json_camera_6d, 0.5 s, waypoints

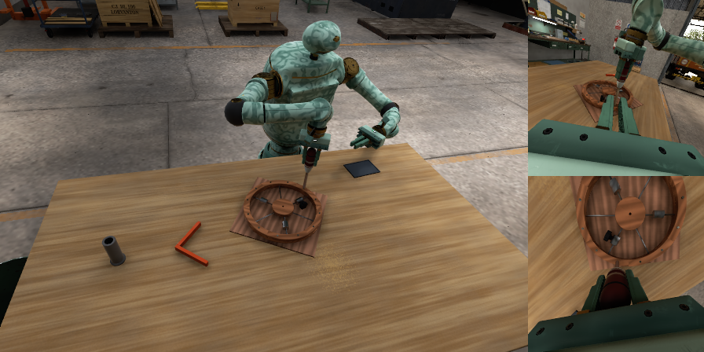R 177 -57 1111, -9 81 58, -97 -20 13, 35. L 377 -130 1188, -83 40 -39, -56 -58 59, 10. Base. Camera 1631, 6 -74 -66
{"right": {"position": [0.177, -0.057, 1.111], "rotation": [-0.221, 0.552, -0.804, -0.971, -0.200, 0.130], "gripper": 0.035}, "left": {"position": [0.377, -0.130, 1.188], "rotation": [-0.008, -0.711, -0.703, -0.558, -0.580, 0.593], "gripper": 0.010}, "base": [0.000, 0.000, 0.000]}

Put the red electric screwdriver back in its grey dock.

{"right": {"position": [0.179, -0.072, 1.098], "rotation": [-0.234, 0.549, -0.802, -0.968, -0.209, 0.140], "gripper": 0.025}, "left": {"position": [0.378, -0.130, 1.189], "rotation": [-0.011, -0.710, -0.704, -0.557, -0.581, 0.594], "gripper": 0.010}, "base": [0.000, 0.001, 0.001]}
